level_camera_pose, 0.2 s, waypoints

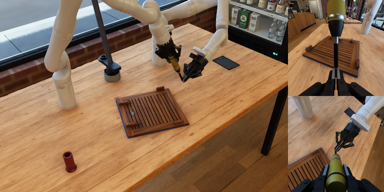R 113 745 1275, 35 90 28, 92 -26 -30, 33. L 191 904 1338, -69 49 -54, -62 -1 79, 2. Camera 1770, -2 61 80, 100 4 0
R528686569535590528592474470033 L548726584431549446438499579002

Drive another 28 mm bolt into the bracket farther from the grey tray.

R528686569535590527592474470023 L548726585431548446438499579017
